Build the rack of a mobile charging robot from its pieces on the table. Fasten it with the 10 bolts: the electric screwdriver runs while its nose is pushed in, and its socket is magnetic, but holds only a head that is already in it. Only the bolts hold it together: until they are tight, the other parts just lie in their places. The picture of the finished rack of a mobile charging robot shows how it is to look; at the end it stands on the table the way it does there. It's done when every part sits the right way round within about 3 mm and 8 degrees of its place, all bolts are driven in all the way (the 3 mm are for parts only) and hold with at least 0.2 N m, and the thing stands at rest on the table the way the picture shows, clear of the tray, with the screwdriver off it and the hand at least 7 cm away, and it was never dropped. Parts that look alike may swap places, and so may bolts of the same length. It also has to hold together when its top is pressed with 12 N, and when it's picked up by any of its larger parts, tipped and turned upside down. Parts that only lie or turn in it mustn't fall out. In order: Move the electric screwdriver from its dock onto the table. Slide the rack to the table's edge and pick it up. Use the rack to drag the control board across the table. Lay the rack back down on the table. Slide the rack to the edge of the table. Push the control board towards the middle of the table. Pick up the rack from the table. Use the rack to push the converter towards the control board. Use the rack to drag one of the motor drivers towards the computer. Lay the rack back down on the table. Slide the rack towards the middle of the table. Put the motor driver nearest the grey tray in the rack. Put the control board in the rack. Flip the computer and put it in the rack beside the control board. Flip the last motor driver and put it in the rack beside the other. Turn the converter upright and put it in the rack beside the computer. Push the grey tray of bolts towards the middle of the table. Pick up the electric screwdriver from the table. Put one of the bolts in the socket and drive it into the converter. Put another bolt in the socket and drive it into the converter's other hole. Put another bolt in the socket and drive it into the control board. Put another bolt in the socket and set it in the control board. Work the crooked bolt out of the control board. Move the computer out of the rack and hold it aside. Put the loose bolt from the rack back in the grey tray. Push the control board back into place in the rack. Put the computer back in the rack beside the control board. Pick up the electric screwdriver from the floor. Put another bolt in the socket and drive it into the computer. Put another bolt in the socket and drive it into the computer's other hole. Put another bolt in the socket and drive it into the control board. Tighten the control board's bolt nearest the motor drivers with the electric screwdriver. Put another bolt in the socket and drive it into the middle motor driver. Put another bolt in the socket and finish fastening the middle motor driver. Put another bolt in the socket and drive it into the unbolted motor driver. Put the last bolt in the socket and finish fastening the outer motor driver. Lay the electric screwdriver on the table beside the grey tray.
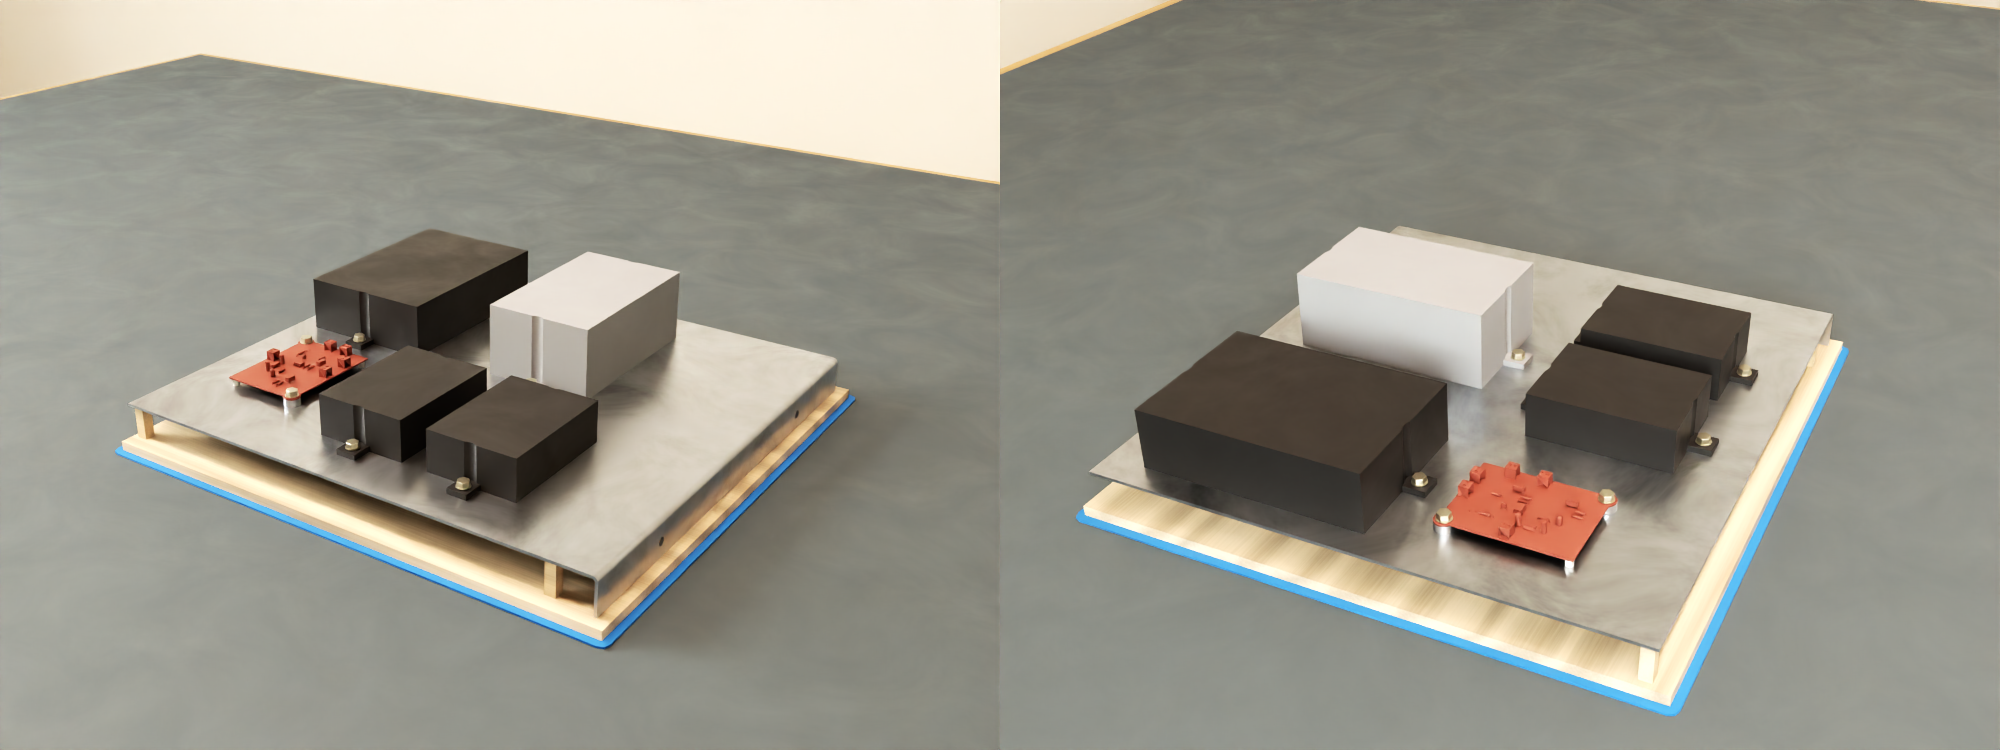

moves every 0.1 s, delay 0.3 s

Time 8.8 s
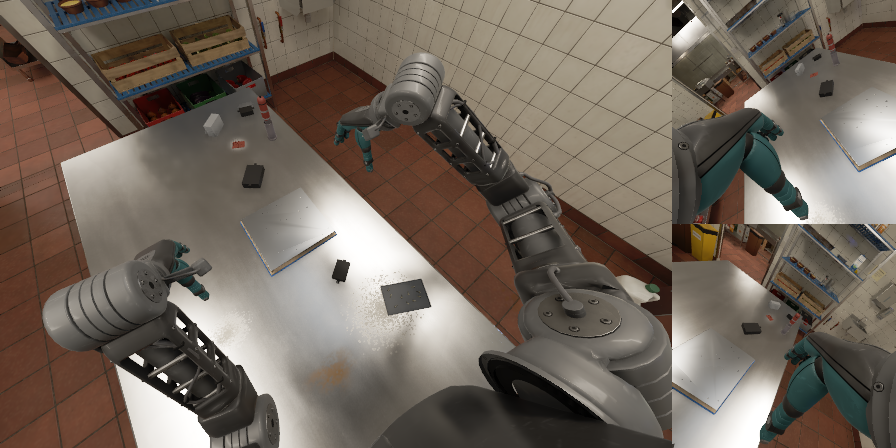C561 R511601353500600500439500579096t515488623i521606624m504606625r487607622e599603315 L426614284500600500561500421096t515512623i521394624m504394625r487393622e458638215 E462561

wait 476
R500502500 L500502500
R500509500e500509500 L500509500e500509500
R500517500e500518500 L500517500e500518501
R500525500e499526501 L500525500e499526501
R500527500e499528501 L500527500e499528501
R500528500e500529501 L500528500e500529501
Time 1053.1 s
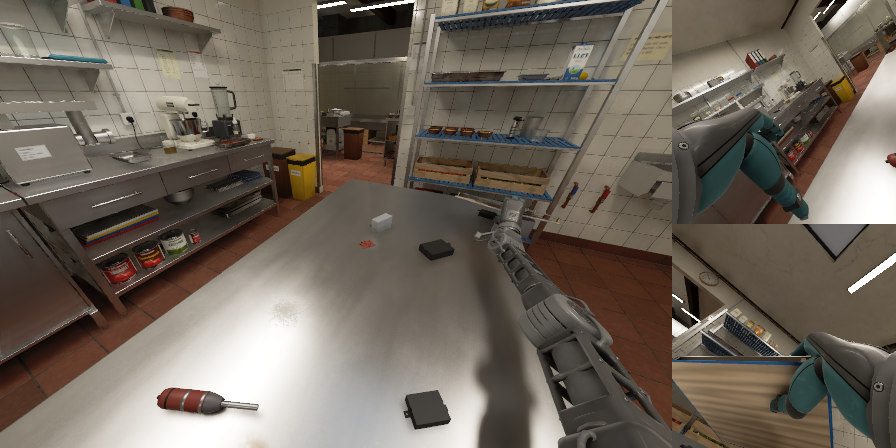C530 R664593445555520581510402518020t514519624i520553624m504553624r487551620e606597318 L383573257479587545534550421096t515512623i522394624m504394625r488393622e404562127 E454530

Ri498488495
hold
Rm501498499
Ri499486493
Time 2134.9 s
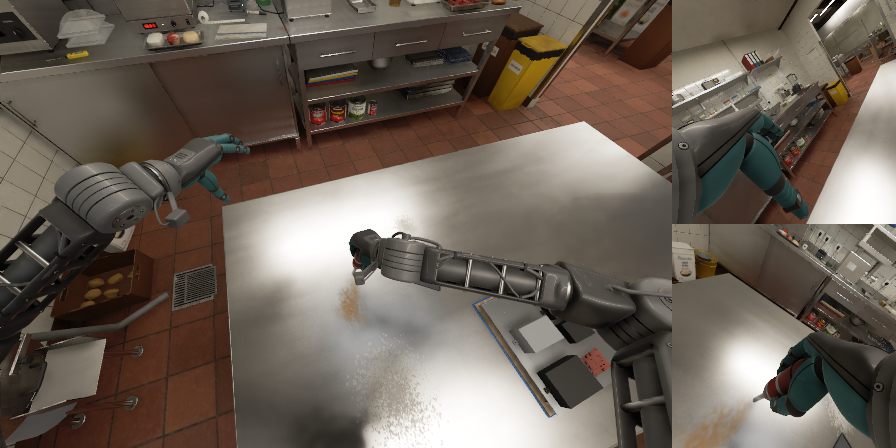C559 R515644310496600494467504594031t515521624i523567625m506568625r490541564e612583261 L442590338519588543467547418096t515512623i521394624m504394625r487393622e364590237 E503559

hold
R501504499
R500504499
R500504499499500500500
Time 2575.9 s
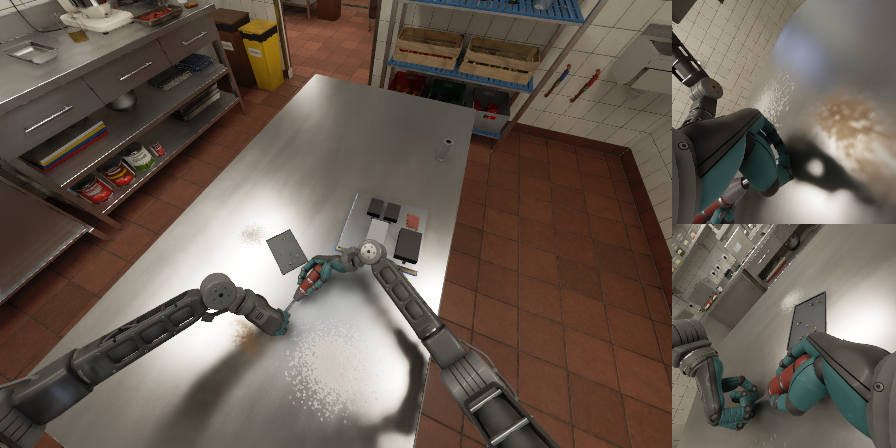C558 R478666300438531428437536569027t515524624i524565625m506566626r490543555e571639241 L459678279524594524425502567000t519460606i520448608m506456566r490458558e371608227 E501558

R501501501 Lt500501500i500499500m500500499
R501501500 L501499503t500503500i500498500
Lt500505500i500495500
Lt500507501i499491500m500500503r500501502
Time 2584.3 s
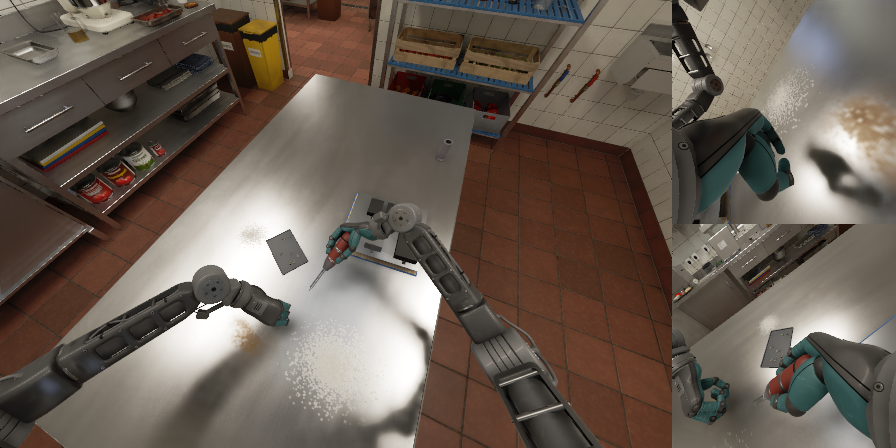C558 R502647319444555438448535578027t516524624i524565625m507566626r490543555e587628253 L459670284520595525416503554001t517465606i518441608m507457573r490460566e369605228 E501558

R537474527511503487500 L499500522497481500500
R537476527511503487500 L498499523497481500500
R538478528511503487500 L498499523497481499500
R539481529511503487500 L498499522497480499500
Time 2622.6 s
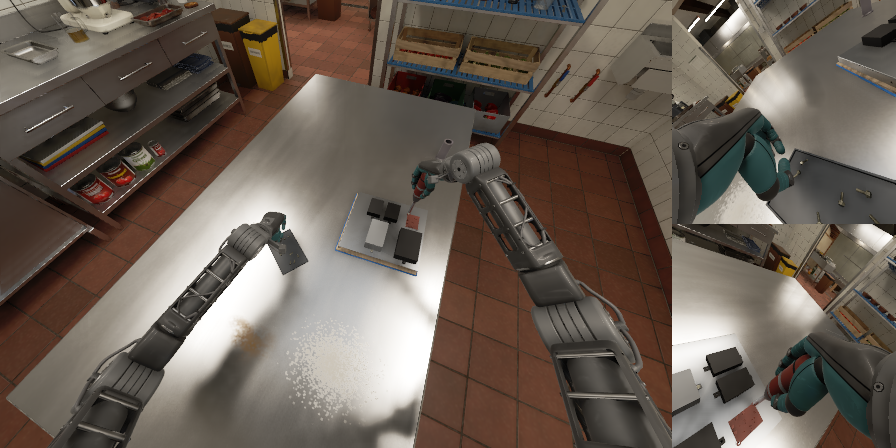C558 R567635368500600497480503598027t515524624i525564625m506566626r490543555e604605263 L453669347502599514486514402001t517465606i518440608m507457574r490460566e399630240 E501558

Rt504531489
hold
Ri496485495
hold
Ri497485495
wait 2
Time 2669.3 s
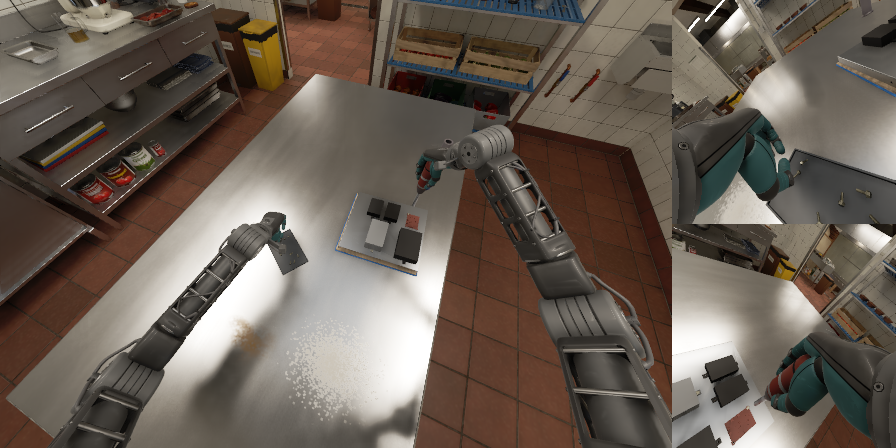C558 R567625368500600497480503598027t515524624i523565626m505566626r490543555e605600265 L453669347502599514486514402001t517465606i518440608m507457574r490460566e399630240 E501558

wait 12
Rt501531489
hold
hold
Rt502531489
hold
hold
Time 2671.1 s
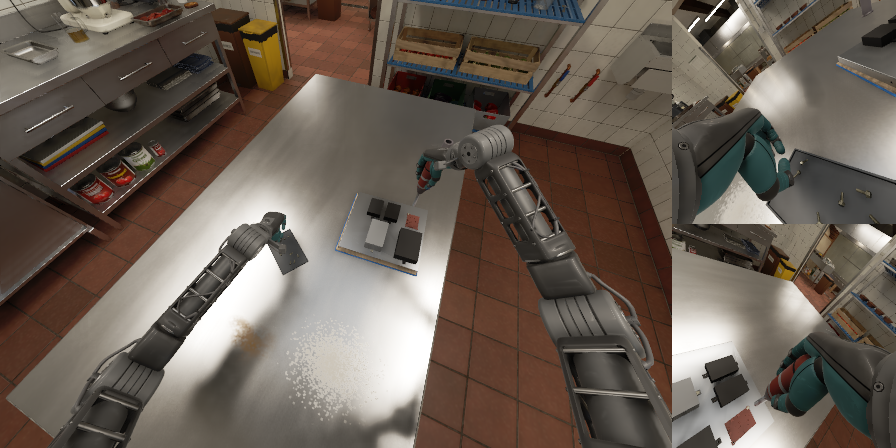C558 R567625368500600497480503598027t514524624i523565626m505566626r490543555e605600265 L453669347502599514486514402001t517465606i518440608m507457574r490460566e399630240 E501558

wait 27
Rt503531489
hold
hold
hold
hold
hold
hold
hold
hold
hold
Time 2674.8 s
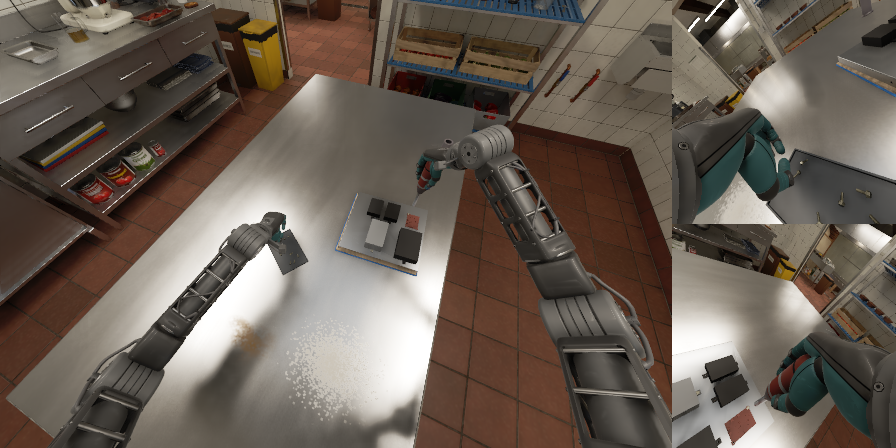C558 R567625368500600497480503598027t514524624i523565626m505566626r490543555e605600265 L453669347502599514486514402001t517465606i518440608m507457574r490460566e399630240 E501558

hold
hold
Rt502531489
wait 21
L501501500
L505506500
L509512499
L511516499
L510516499
L506514499
L502512500
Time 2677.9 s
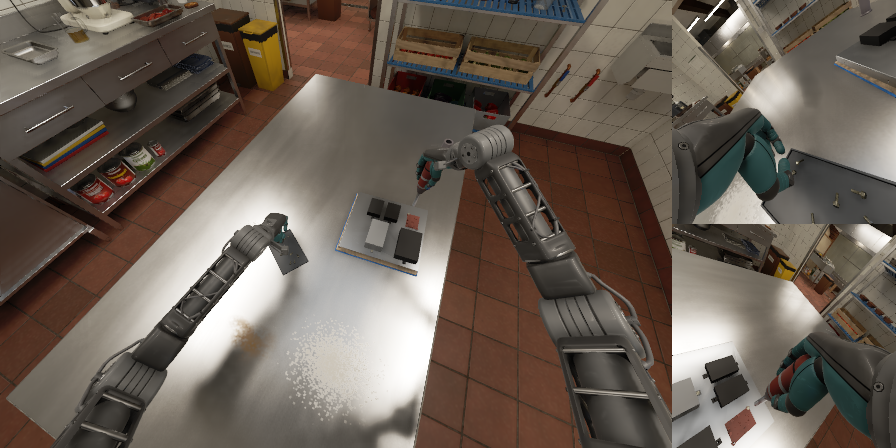C558 R567625368500600497480503598027t514524624i523565626m505566626r490543555e605600265 L455671347502599514486514402001t517465606i518440608m507457574r490460566e401631240 E501558

L500507500e499499501
hold
hold
Lt500501501
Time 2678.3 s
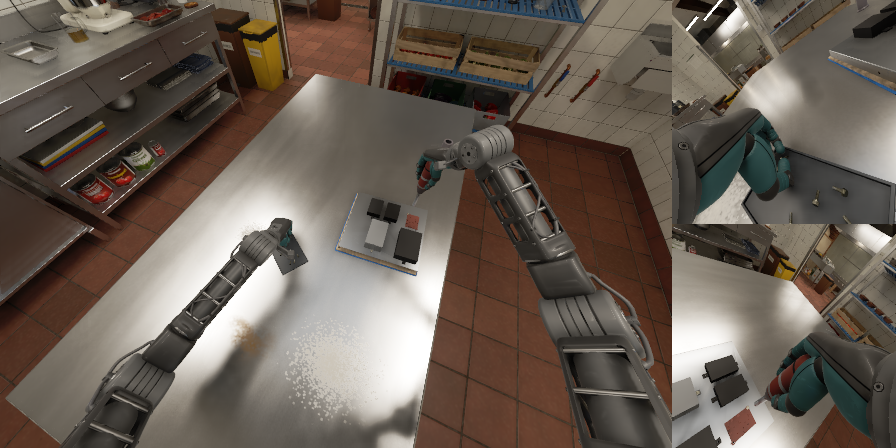C558 R567625368500600497480503598027t514524624i523565626m505566626r490543555e605600265 L458678347502599514486514402001t517465606i518440608m507457574r490460566e403633240 E501558

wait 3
Lt500496501i500505500
Li501505500
L500500501i501506500
Li501505499
Lt500498500
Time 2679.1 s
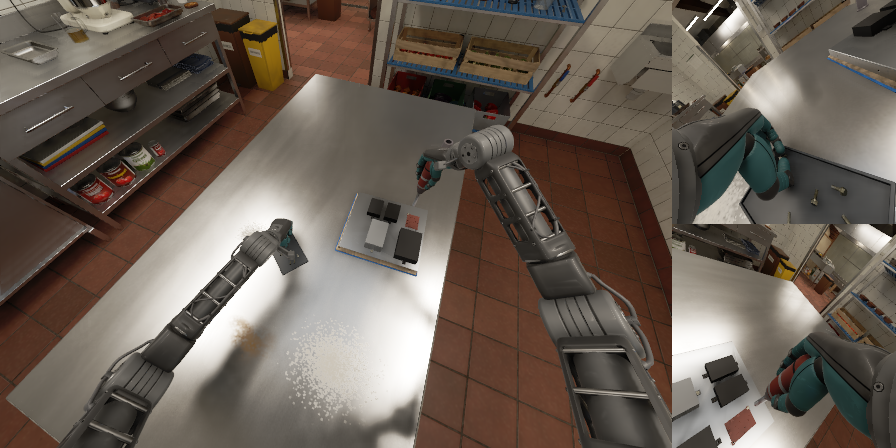C558 R567625368500600497480503598027t514524624i523565626m505566626r490543555e605600265 L458678347502599514486514402000t517464606i518441608m507457574r490460566e403632240 E501558

Lt500497500
Lt500500499
Lt501498498i501504498m500499498r500500498
Lt501496497i501506496m500500497r500500497
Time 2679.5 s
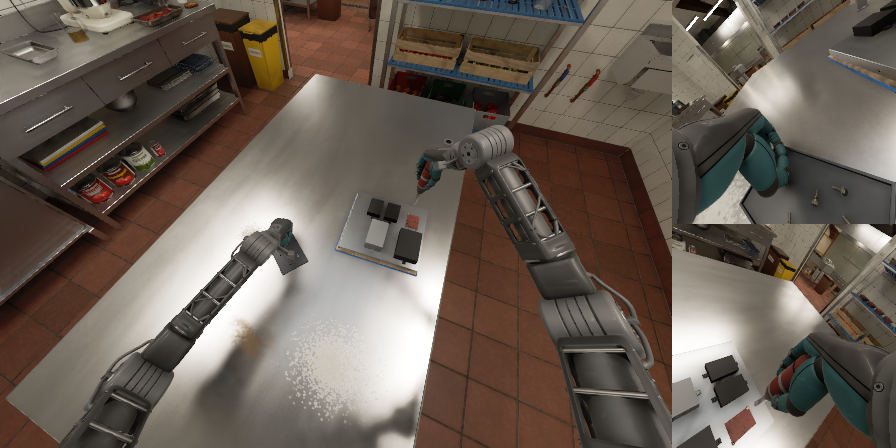C558 R567625368500600497480503598027t514524624i523565626m505566626r490543555e605600265 L458678347502599514486514402000t517461607i519447608m507457574r490460566e403632240 E501558

Lt501495497m500500497
Lt501494497i501506496m500500497r500500497
Lm500500497r500500497
Lm500500497
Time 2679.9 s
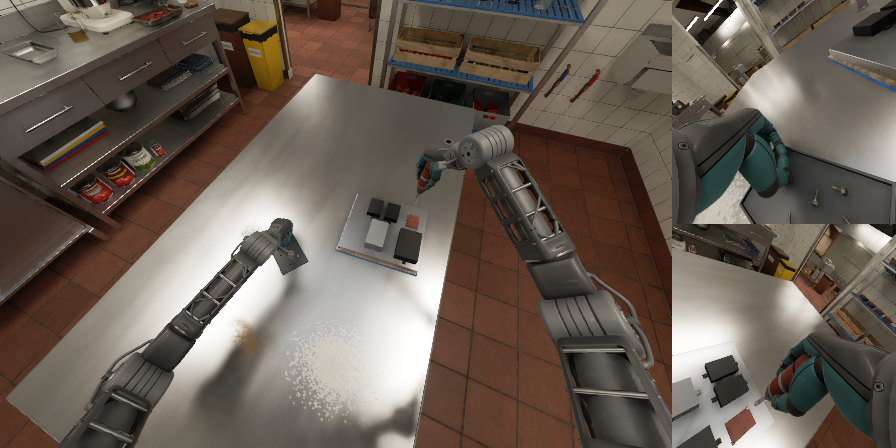C558 R567625368500600497480503598027t514524624i523565626m505566626r490543555e605600265 L458678347502599514486514402000t518461606i520448608m507456572r490460564e403632240 E501558

Lt500494497m500500497r500499497
Lm500500497
Lm500500497r500499497
L500498500t500496498i500505497m500500497
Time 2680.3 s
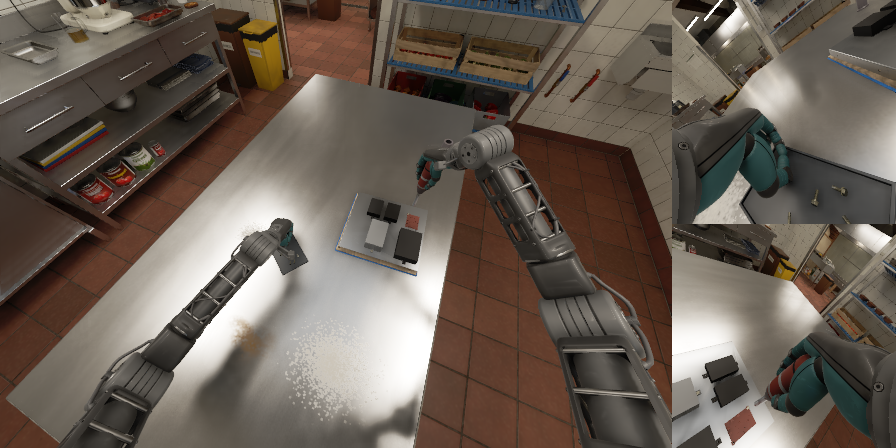C558 R567625368500600497480503598027t514524624i523565626m505566626r490543555e605600265 L458678347502599514486514402000t518461606i520448608m507457568r490460560e403632240 E501558

L500495500m500499498r500499498
L500492500t500497499i500504498
L500489501i501503498m500499501r500499501
L500491501t501498499m500500502r500500502
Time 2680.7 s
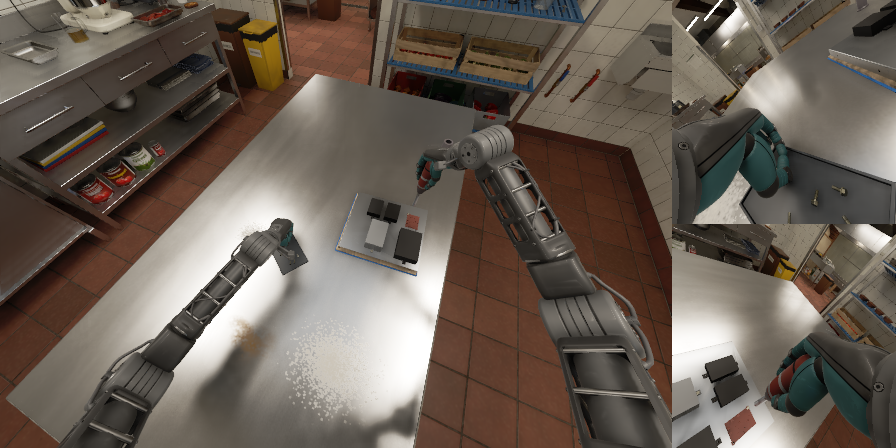C558 R567625368500600497480503598027t514524624i523565626m505566626r490543555e605600265 L458678347502599514486514402000t518461606i520448608m507456564r490458557e403632240 E501558

L500495500i500503498m500500503
Lr500501502
Ri499484494 Lm500500502
Lt500498499r500501502
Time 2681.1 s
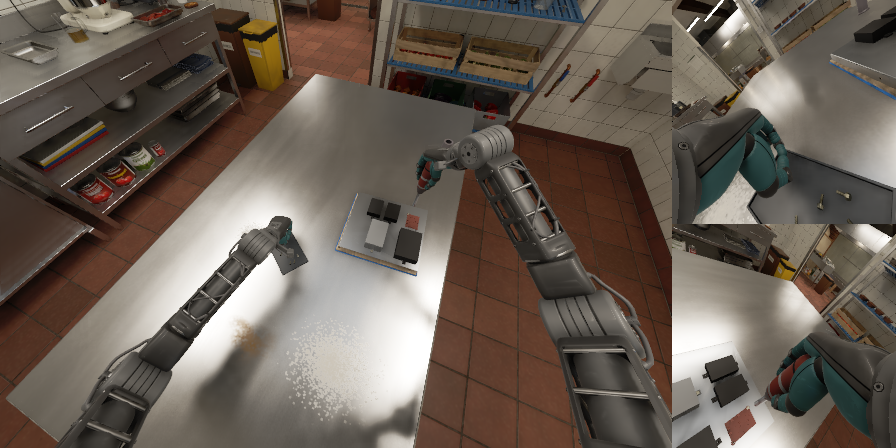C558 R567625368500600497480503598027t514524624i523565626m505566626r490543555e605600265 L458674347502599514486514402000t518461606i520448608m507455564r490457557e402631241 E501558

Li501502499m500501502
hold
hold
Lr500500501
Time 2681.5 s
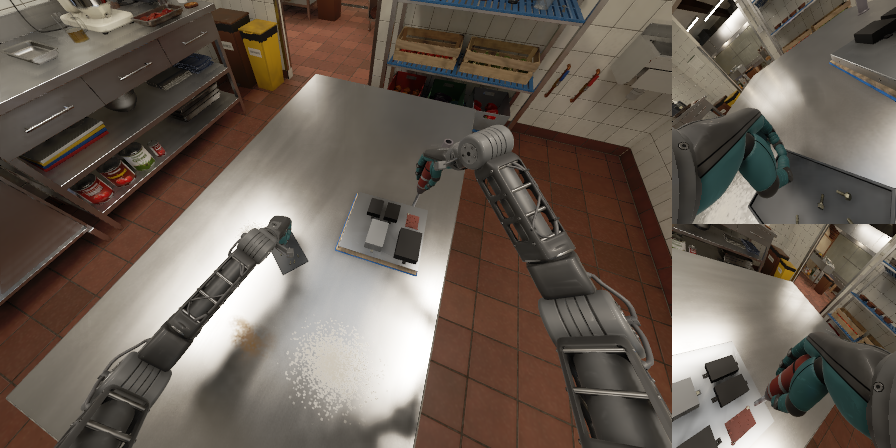C558 R567625368500600497480503598027t514524624i524564625m505566626r490543555e605600265 L458674347502599514486514402000t518461606i519448608m507456567r490458560e402631240 E501558

hold
Rt503531489
hold
hold
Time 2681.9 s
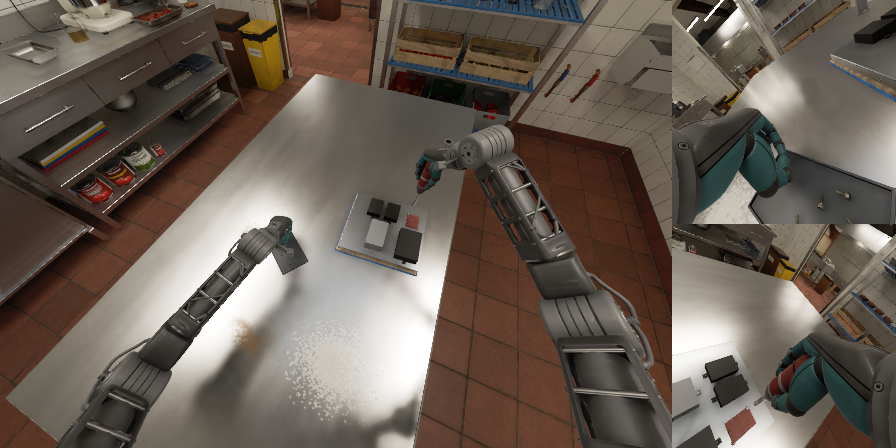C558 R567625368500600497480503598027t514524624i524564625m506566626r490543555e605600265 L458674347502599514486514402000t518461606i520448608m507457568r490459561e402631240 E501558

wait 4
L500500500500501501500
L500500495500505501500
L500500490499510501500
L500500484499515501500
L500500482500518501500
L500500480500519501500
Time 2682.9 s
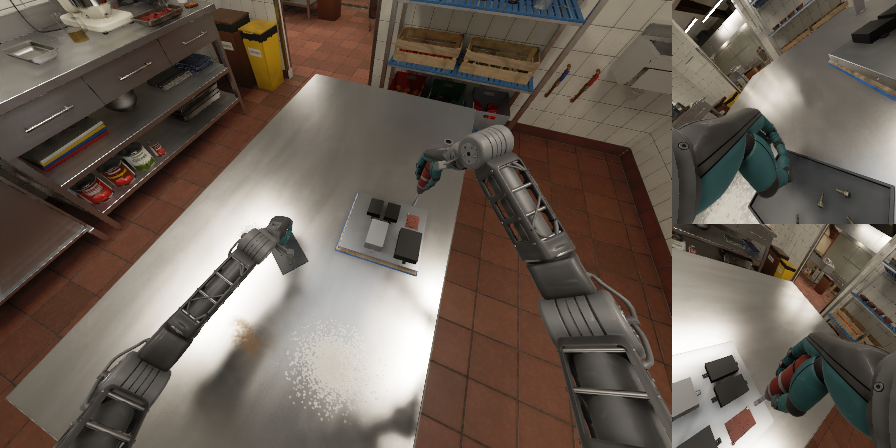C558 R567625368500600497480503598027t514524624i524564625m506566626r490543555e605600265 L458674346502599514483514402000t518461606i520448608m507457568r490459561e401631240 E501558

L500500480499519501500
Rt504531489 L500500481499519502500
L501501481499519502500
L501501480499518501500
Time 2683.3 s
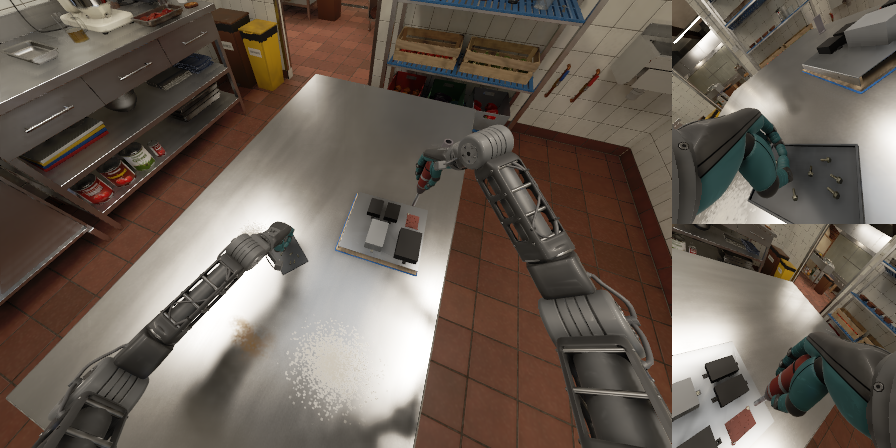C558 R567625368499600497480503598027t514524624i524564625m506566626r490543555e605600265 L458674339503599513461513409000t518461606i520448608m507457568r490459561e393627238 E501558

R499498500 L501500480500518501500
R495498496497499503500 L500500480500519501500
R488497492494498507500 L499500481500519501500
R480499486491498510500 L500500481500519501500
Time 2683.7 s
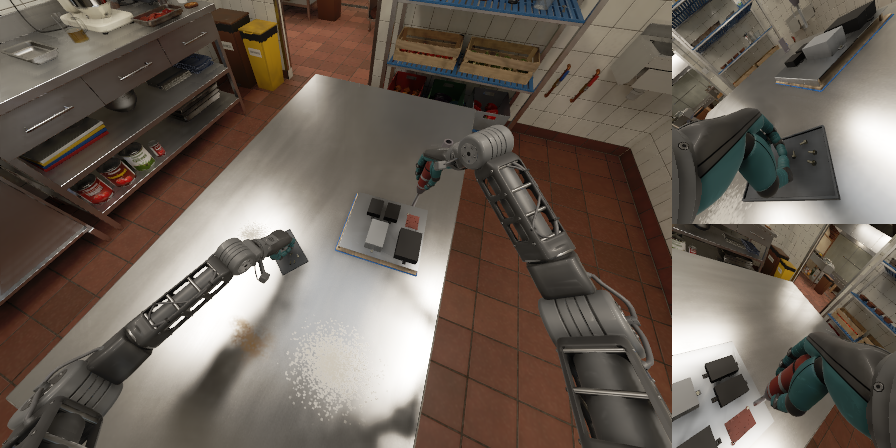C558 R567625368499600497480503598027t515524624i524565625m506566626r490543555e605600265 L458674330504599511438511422000t518461606i520448608m507457568r490459561e385621236 E501558

R473502481489497512500 L501499480500519501500
R469504477488497514500 L501500479500519502500
R467505475488497514500 L501500480500519502500
R465506475488497514500 L501500480500519501500
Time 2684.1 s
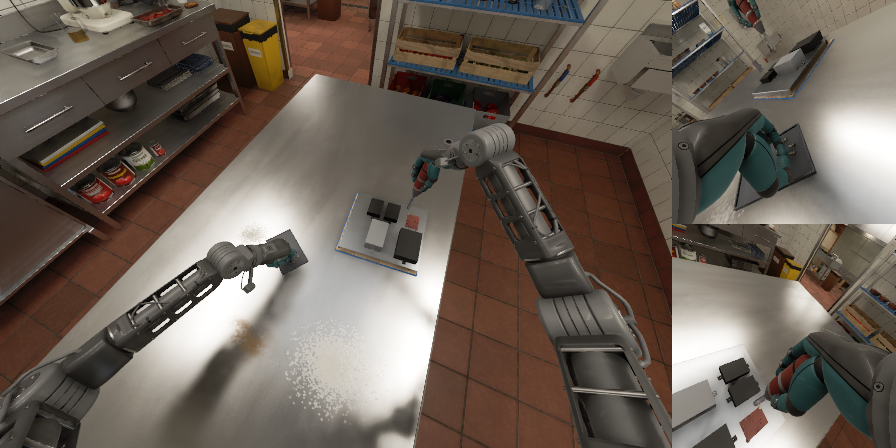C558 R562624364491599489478508597027t515524624i524565625m506566626r490543555e604601266 L458674322505599511419510442000t518461606i520448608m507457568r490459561e380616235 E501558

R465507477488496514500 L501500480500519501500
R465509476488496514500i497484494 L500500480501519501500
R464511475488497514500e492515495 L500500480501519501500
R463516474488497514500 L500500479501519501500
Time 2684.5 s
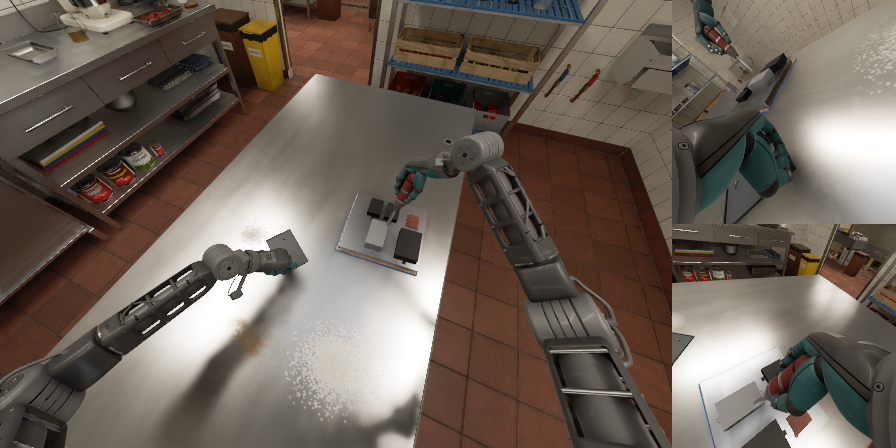C558 R547627354473592473471519594027t515524624i524565625m506566626r490543555e601605265 L459674313505599510406508466000t518461606i520448608m507457568r490459561e377613235 E501558

R463521475488497514500 L501500479501518501500
R464524476488497513500 L501500479501518502500
R465526476489497512500 L501500479501519502500t500499499
R465527476490497512500t503531489 L501500480501519501500
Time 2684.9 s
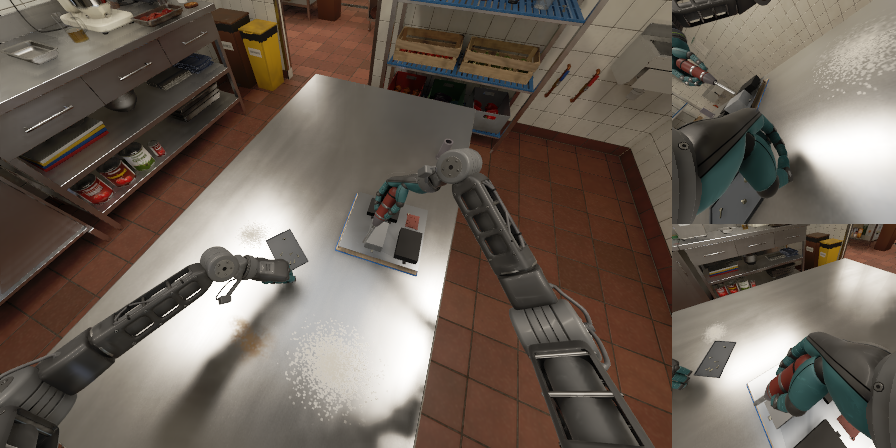C558 R532631343458579456462528588027t515524624i524565625m506566626r490543555e597612263 L459674305506599510401507492000t518461606i520448608m507457568r490459561e375611234 E501558

R464526476490497513500 L501500480501519500500
R462523475489497513500 L500500479501519501500
R461522475489497512500 L500499479501519501500
R461520474489497512500 L501499479501518501500
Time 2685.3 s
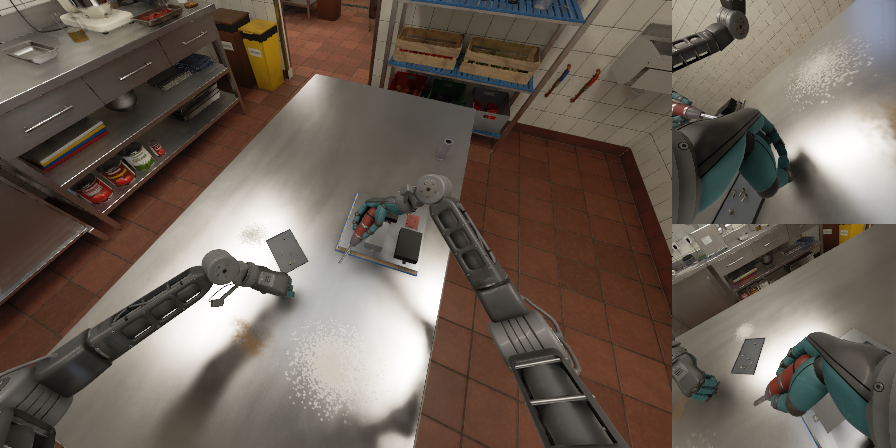C558 R517641332447563443452534581027t515524624i524565625m505566626r490543555e590621259 L459674296507599510402505519000t518461606i520448608m507457568r490459561e375610234 E501558

R461520474490497512500 L501500479501518500500
R465522476492498510500 L501501480501518500500e500497503
R470525478495499506500 L500502483501517500500
R477523482497499503500 L500504488501512501500
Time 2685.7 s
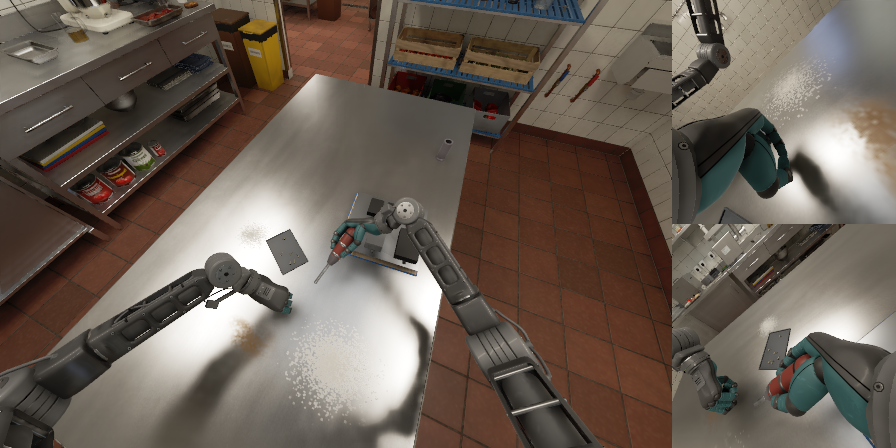C558 R500650321441543432442537573027t515524624i524565625m505566626r490543555e581629254 L459674287509599510410503544000t518461606i520448608m507457568r490459561e375610234 E501558

R481519484 L501506492500507501500
R486515487 L501508496500503500500
R489512489 L500509499
R494507493 L499507500
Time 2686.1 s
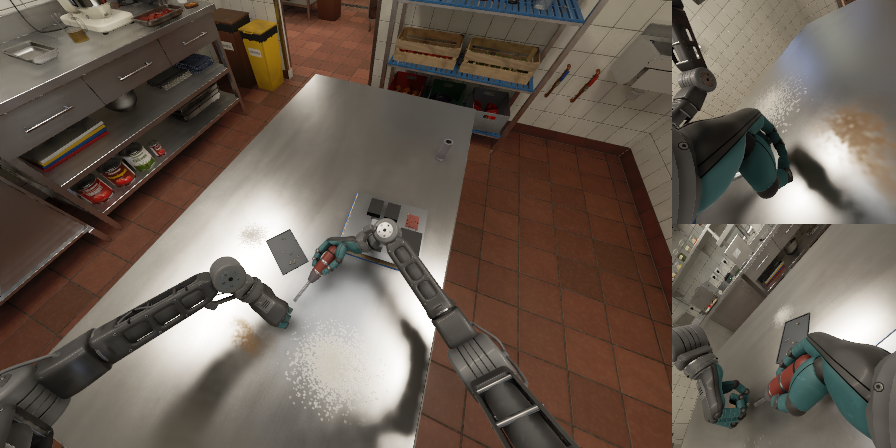C558 R488659311439530427437537568027t515524624i524565625m505566626r490543555e574634249 L459675280511599510423502564000t518461606i520448608m507457568r490459561e375610235 E501558

hold
hold
hold
hold
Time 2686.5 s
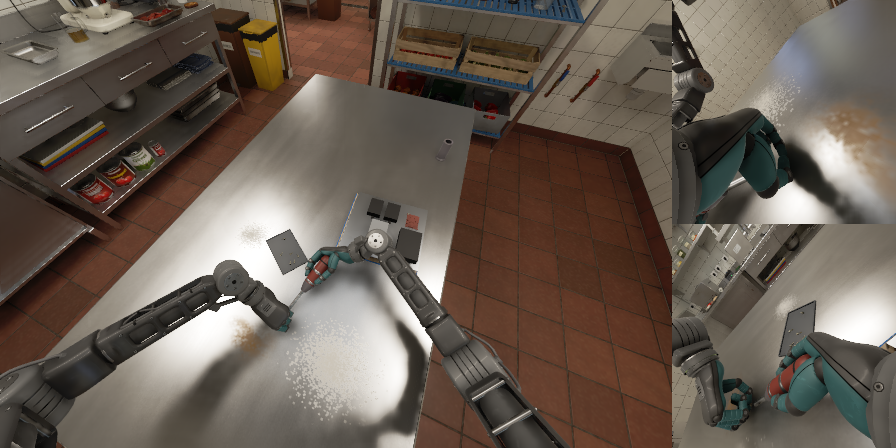C558 R483665306439530427437537568027t515524624i524565625m505566626r490543555e572636246 L460678279511599509425502566000t518461606i520448608m507457568r490459561e375611235 E501558

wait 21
Rt504531489
hold
hold
hold
hold
hold
hold
hold
hold
hold
hold
hold
hold
hold
hold
hold
hold
R498500499
R495501497
R493502495
R492503494i497484494m501484493
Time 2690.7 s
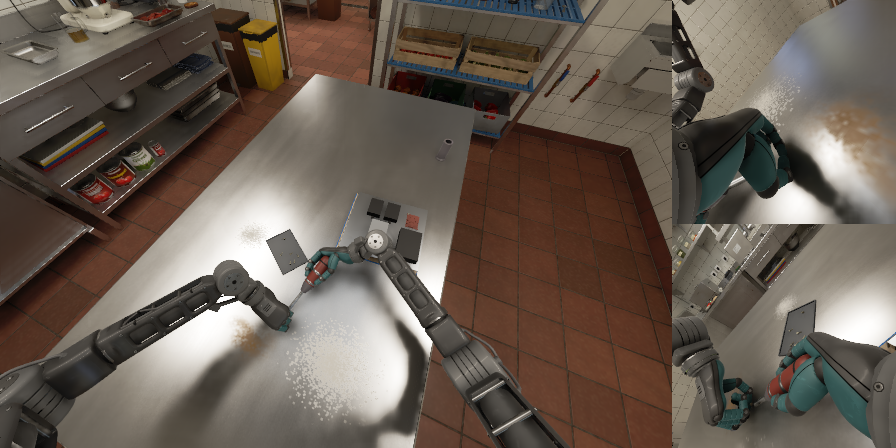C558 R483665306439530427437537568027t515524624i524565625m505566626r490543555e572637246 L460678279511599509425502566000t518461606i520448608m507457568r490459561e375611235 E501558

R494502495
R497501498 L500499500
Rm499485494
hold
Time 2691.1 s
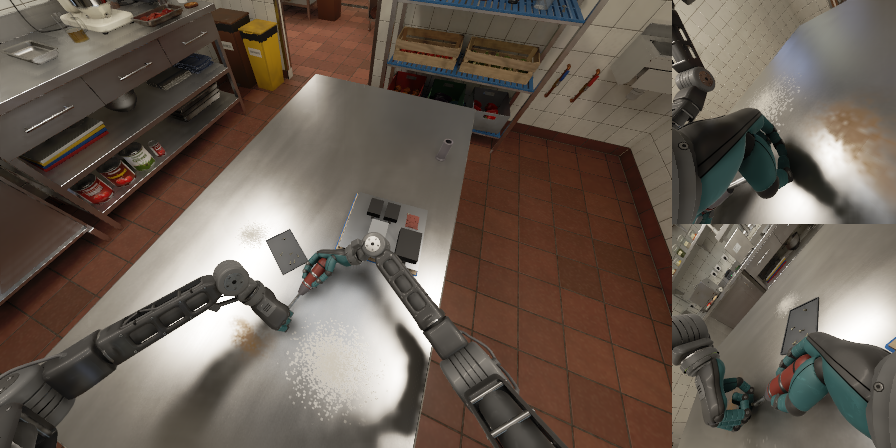C558 R480666304439530427437537568027t515524624i524565625m506566626r490543555e571637245 L460678279511599509425502566000t518461606i520448608m507457568r490459561e375611235 E501558

L500501501
hold
hold
Rt505531489i498484495 L500499500
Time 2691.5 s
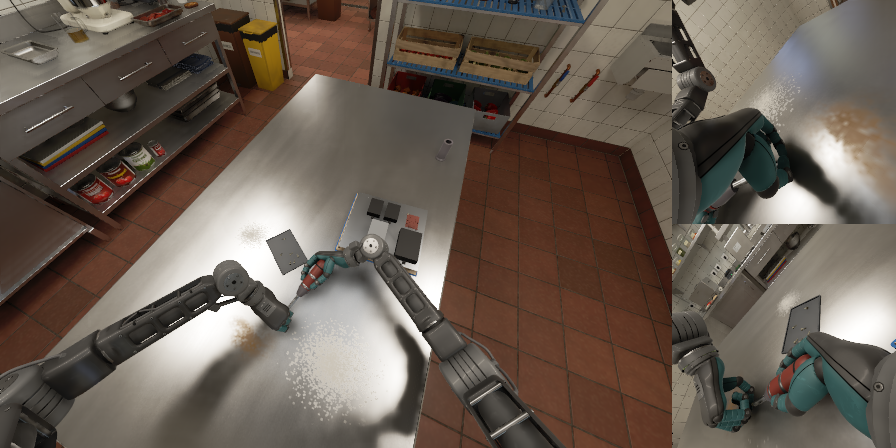C558 R480666304439530427437537568027t515524624i523565625m507566626r490543555e570637245 L460678279511599509425502566000t518461606i520448608m507457568r490459561e375611234 E501558

hold
L500499500t501498499i500503498m500500501
Lt501495498i500505497m500499500r500500499
Lt501494497i501506496m500500498r500499497
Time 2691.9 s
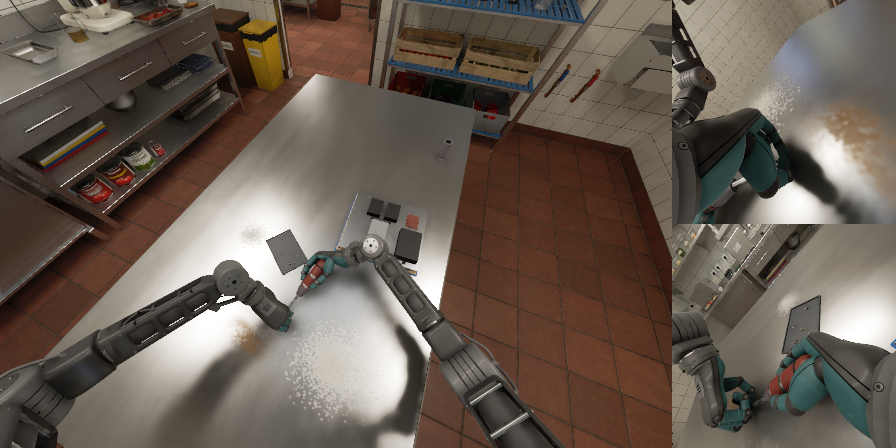C558 R480666304439530427437537568027t515524624i523565625m507566626r490543555e570637245 L460678279511599509425502566000t518461606i520448608m507457568r490459561e375611235 E501558

Lm500500497
Lm500500497r500499497
Lm500500497r500499498
Lr500499498
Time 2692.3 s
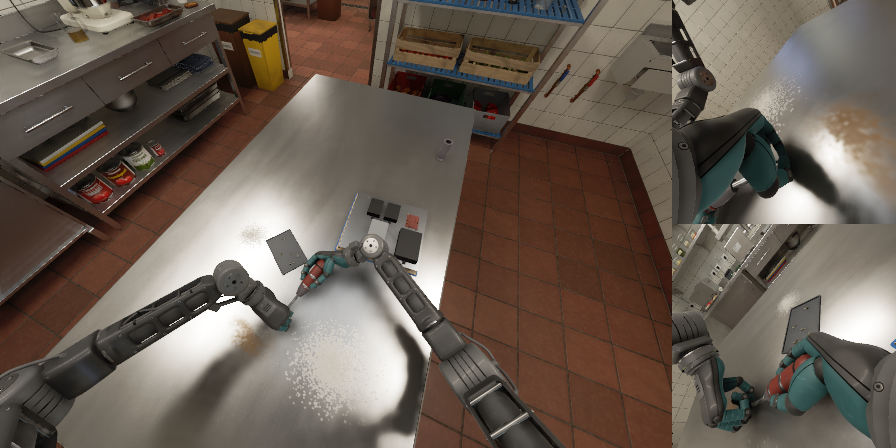C558 R480666304439530427437537568027t516524624i524565625m507566626r490543555e570637245 L460678279511599509425502566000t518461606i520449608m507456568r490458559e375611235 E501558

Lm500499498
Rt503531489
hold
R500499500
R499499499
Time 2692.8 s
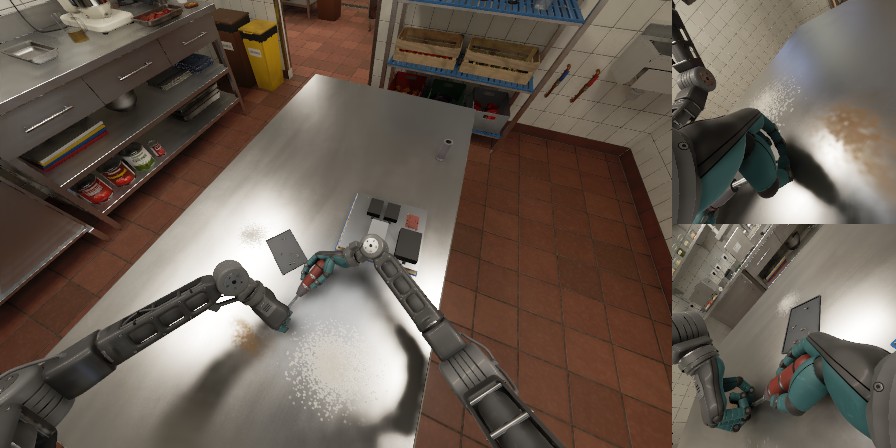C558 R480666304439530427437537568027t516524624i524565625m507566626r490543555e571637245 L460678279511599509425502566000t518461606i521449608m507456564r490457556e375611235 E501558

R499500498
R498500498
R498499498
R497499497 L500499500502500498500
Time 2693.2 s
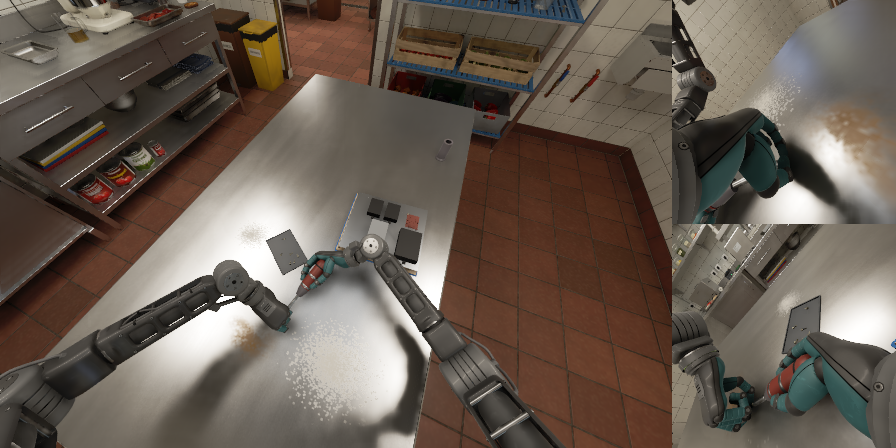C558 R480666304439530427437537568027t515524624i524565625m507566626r490543555e571638245 L460678279511599509425502566000t518461606i521449608m507455563r490457556e375611235 E501558

R497499497 L500499501505500496500
R496500496 L499499500507500494500
R496500496t504531489 L499499501508500493500
R495500495 L500499501509500493500
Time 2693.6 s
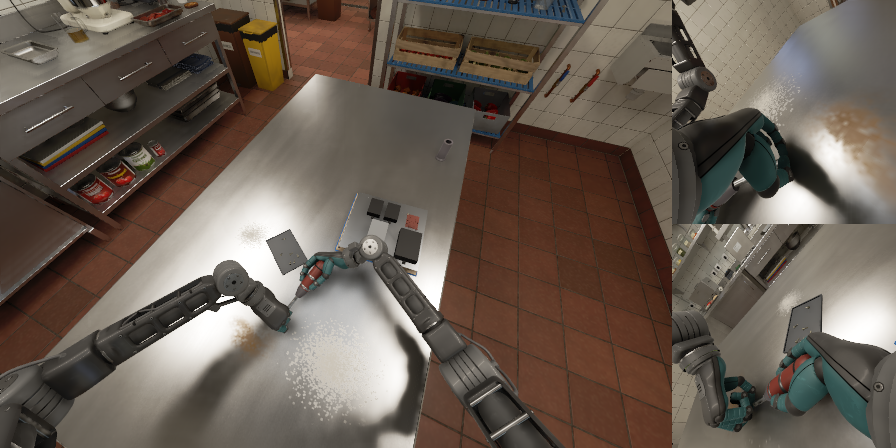C558 R479666303439530427437537568027t515524624i524565625m507566626r490543555e571638244 L460678279512599510425502566000t518461606i521449608m507455563r490457556e375610234 E501558

R495500493 L501499501508500493500
R494500493
R494500493 L501499503502500498500
L502499504
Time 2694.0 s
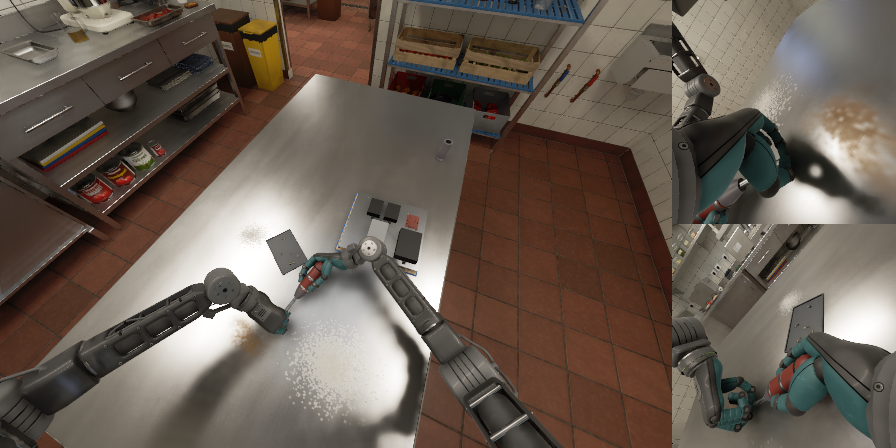C558 R478666302439530427437537568027t515524624i524565625m507566626r490543555e570638244 L459678279520596520425502566000t520461606i521449608m507455563r490457556e372608229 E501558

hold
R497501496t506531489 L502499503501500500500
hold
hold
